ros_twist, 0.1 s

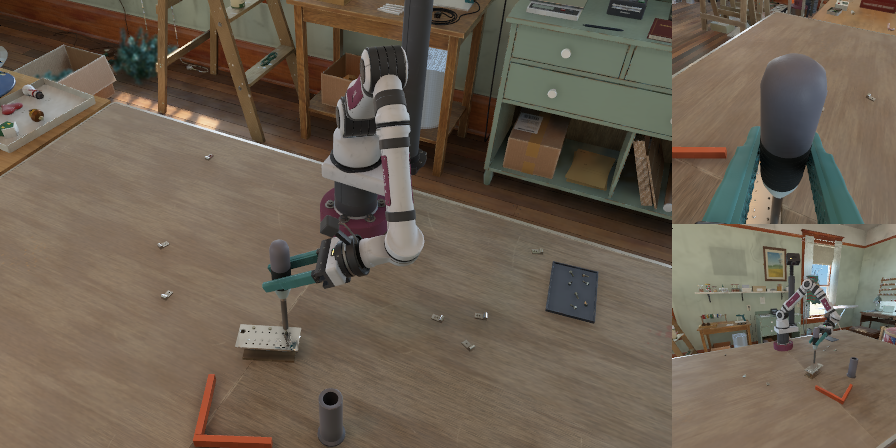R 398 27 950, 31 -85 -43, -94 -33 -1, 34. Camera 989 458 1718, -66 -34 -67, -45 89 -1

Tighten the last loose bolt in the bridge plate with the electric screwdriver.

twist: {linear: {x: -0.001, y: 0.000, z: -0.010}, angular: {x: 0.00, y: 0.00, z: 0.00}}
gripper: {position: 0.000}
